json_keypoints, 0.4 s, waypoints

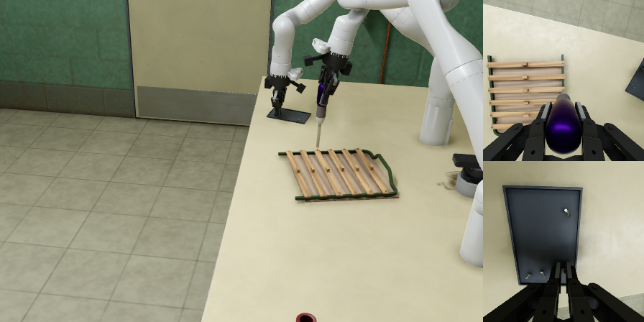R 614 -430 31, 0 0 -100, 23 97 0, 6. L 466 -145 214, 21 5 -98, 22 -97 0, 36. Camera 543 1535 884, 9 -87 -48, -99 -12 3
{"right": {"points": [613.8, -429.3, 150.8, 611.2, -442.4, 30.8, 617.4, -416.7, 30.8]}, "left": {"points": [441.1, -150.3, 331.0, 472.2, -172.0, 213.7, 459.7, -117.4, 213.7]}}

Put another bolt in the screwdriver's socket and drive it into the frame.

{"right": {"points": [610.8, -435.3, 150.9, 608.0, -449.1, 30.9, 614.5, -422.1, 30.9]}, "left": {"points": [440.6, -147.8, 331.0, 467.7, -151.8, 213.7, 463.2, -132.3, 213.7]}}
